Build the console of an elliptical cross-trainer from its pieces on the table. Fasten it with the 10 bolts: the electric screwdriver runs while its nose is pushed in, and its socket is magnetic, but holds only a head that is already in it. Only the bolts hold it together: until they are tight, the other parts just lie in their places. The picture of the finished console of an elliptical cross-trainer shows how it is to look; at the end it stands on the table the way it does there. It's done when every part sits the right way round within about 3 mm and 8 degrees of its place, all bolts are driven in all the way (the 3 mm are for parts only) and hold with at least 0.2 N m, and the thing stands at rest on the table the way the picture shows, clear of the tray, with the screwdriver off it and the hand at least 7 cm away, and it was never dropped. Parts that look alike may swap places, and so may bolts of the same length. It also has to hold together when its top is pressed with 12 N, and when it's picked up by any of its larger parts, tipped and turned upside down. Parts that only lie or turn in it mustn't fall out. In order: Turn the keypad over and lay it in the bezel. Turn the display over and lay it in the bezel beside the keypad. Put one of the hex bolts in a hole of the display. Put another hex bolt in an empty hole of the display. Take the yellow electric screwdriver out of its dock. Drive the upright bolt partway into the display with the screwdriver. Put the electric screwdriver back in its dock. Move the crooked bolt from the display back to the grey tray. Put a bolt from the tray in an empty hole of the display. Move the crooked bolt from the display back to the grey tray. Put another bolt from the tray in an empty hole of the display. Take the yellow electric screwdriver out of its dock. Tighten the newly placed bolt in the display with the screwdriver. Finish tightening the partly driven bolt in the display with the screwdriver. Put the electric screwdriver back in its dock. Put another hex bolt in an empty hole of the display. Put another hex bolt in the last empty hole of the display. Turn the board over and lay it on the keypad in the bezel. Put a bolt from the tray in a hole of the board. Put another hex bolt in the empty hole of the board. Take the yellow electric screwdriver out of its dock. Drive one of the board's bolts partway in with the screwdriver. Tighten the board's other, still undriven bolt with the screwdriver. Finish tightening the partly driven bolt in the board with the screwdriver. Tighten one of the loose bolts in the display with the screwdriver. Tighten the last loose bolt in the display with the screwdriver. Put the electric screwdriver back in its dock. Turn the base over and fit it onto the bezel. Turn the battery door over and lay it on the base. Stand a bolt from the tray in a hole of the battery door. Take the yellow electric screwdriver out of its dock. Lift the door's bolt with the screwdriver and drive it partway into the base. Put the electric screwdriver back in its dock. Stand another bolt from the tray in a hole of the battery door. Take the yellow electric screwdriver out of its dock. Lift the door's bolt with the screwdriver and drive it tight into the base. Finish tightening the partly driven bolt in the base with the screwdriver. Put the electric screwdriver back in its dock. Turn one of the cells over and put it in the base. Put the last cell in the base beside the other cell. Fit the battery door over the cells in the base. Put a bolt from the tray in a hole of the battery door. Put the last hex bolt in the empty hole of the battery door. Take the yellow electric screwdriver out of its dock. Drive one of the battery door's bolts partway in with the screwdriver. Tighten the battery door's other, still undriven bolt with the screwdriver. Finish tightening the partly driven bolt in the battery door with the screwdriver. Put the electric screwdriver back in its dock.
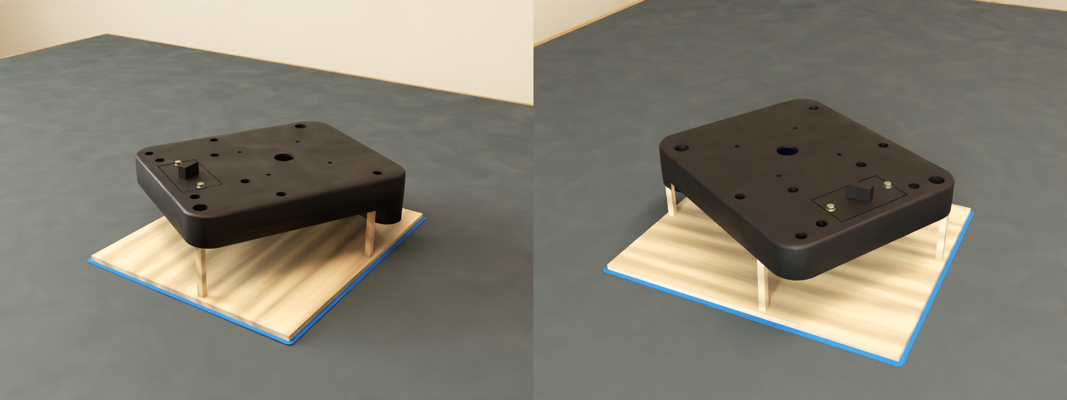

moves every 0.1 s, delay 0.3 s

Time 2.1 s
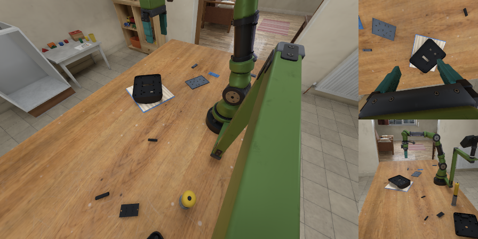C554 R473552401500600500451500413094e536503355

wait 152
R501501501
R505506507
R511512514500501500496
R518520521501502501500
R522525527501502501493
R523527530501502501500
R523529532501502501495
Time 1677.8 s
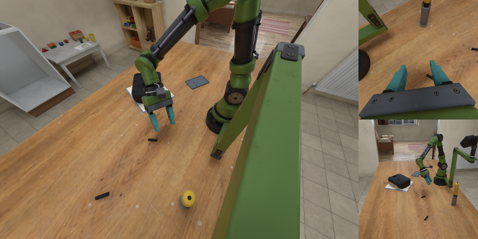C554 R485597309522582448418487445060e534503347

R516494452490508492500
R515494451490508491500
R514494455490508492500
R513494462492507493500
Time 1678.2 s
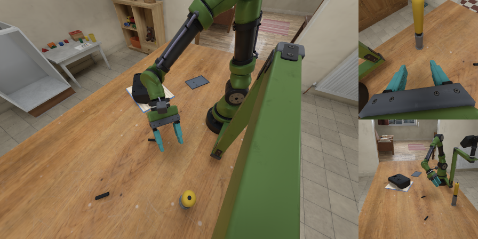C554 R492594288524570433410491458060e534503344

R510495472494506495500
R507498481495504497500
R505499488496502498500
R503500491498502498500
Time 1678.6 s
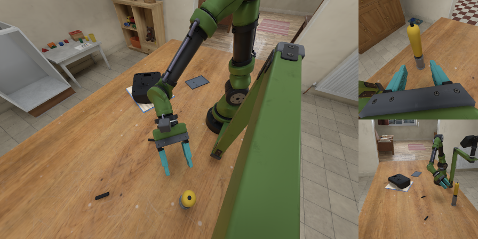C554 R498592269524558422405498469060e532503342

R502500494
R502500496499501499500
R501500498
hold
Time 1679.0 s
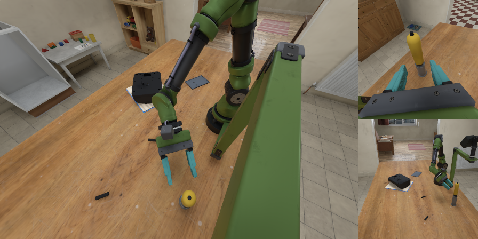C554 R500591264523554419404500473060e531504341

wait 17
R501503496
R503507489
R504510484
R505511482
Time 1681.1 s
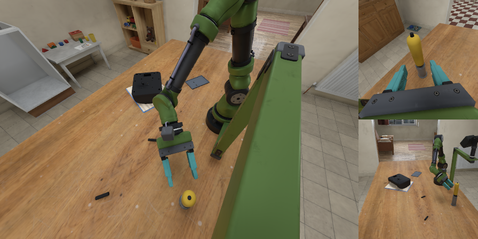C554 R501591263523553418404500473060e530504341

R505510483
R504508486
R503506490
R502504493
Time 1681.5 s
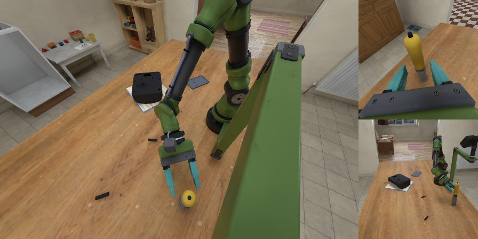C554 R502595257523553418404501473060e525506339

R501503496
R500503497
hold
hold
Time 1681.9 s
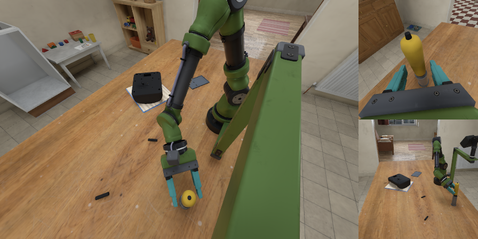C554 R504598252523553418404501473060e521508337

R500500500500500500460
R500500500500500500460
R500500500500500500460
R500500500500500500460
R500500500500500500460
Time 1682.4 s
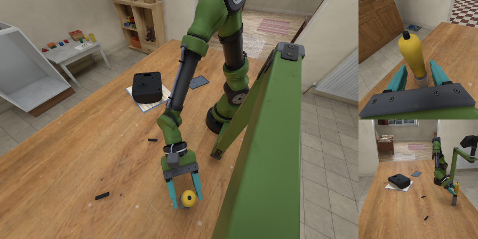C554 R504599251523553418404500473060e520508337

hold
hold
hold
hold
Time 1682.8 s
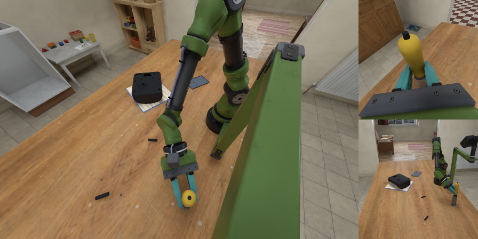C554 R504599251523553418404500473033e520508337

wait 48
R500498500
R500489501
R500477502
R500464502
R501457501
R501460499
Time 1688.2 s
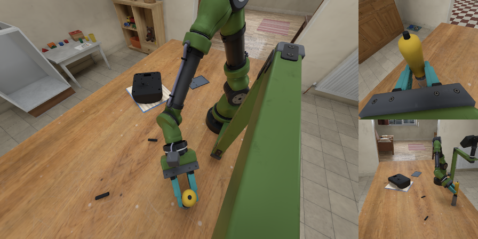C554 R504596252523553418404500473033e522507337

R500468500499500500500
R496476505499501500500
R492484513499504500500
R489491523499507500500
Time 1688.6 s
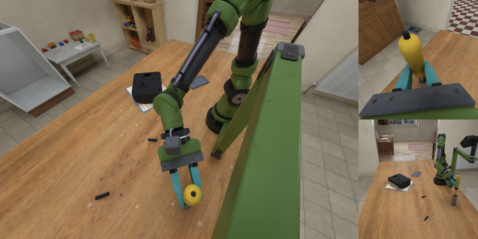C554 R504579252523553419404500473033e538502338

R487496532500510500500
R483499540500512500500
R481500545500513500500
R481500548500513500500
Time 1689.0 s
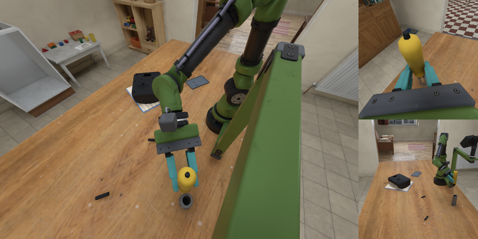C554 R501573260516553416402500481033e547500339

R481499548500513500500
R481498547500514500500
R480498547500514500500
R479499549500514500500
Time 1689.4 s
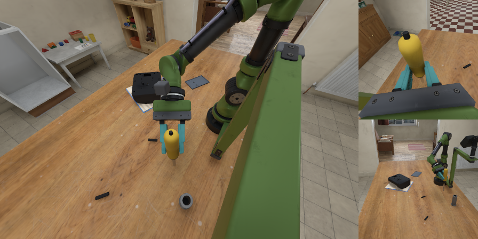C554 R493573280499553415400500501033e556500338

R479500551500514500500
R478500550500514500500
R477499549500514500500
R478499548500514500500
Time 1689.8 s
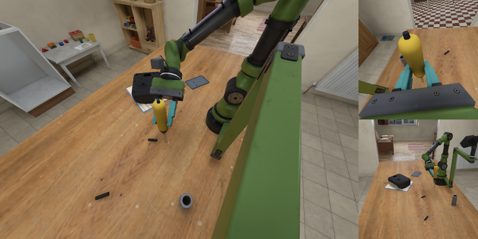C554 R484572301481552417402500522033e559500338

R479499548501514500500
R480498548501514500500
R482497548500514500500
R483497549500514500500
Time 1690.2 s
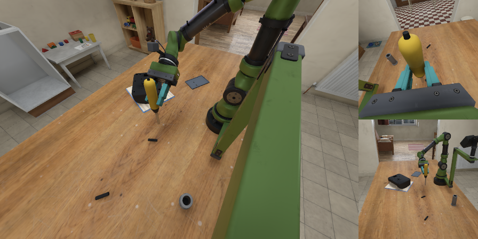C554 R474572322465552423409500542033e555500341

R483498549500514500500
R484500548500514500500
R484500548500514500500
R482498549500514500500
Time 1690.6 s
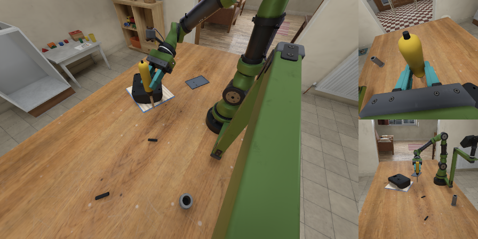C554 R466571344449553432420500560033e551500344

R480497550500514500500
R480497552500514501500
R481498552500514501500
R483499548500513500500
